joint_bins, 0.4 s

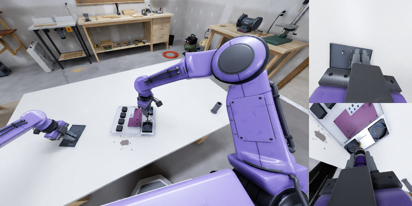R joints 133 4 35 94 -19 -62 13, 501 -56 146, 1 0 -100, 78 -63 1, 32. L joints 104 70 54 86 -43 -82 -76, 486 415 42, -7 -26 -96, -96 28 0, 9. Torso joints 701. Base. Camera 125 -17 654, 64 -15 -75, -22 -97 0

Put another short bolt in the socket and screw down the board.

128 128 128 128 128 128 128 0 120 123 126 123 127 139 121 26 128 128 128 128
